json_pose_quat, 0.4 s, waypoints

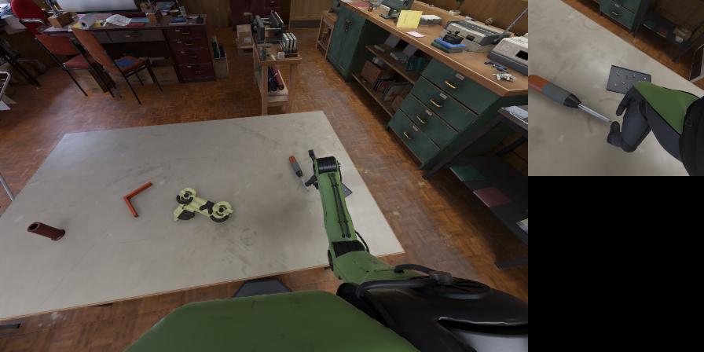R 544 -258 830, 12 42 -90, 22 -90 -39, 6, tips 18 32 106, 18 62 107, 7 43 74, -10 40 66. Base. Head -5 54. Camera 123 -7 1510, 59 -5 -81, -9 -100 0
{"arm": {"position": [0.544, -0.258, 0.830], "rotation": [0.208, -0.970, -0.095, -0.083], "gripper": 0.006, "thumb": [0.018, 0.032, 0.106], "index": [0.018, 0.062, 0.107], "middle": [0.007, 0.043, 0.074], "ring": [-0.010, 0.040, 0.066]}, "base": [0.000, 0.000, 0.000], "head": [-0.086, 0.941]}

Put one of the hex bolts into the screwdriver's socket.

{"arm": {"position": [0.544, -0.258, 0.845], "rotation": [0.209, -0.970, -0.095, -0.083], "middle": [0.006, 0.044, 0.074]}, "base": [0.000, 0.000, -0.001]}
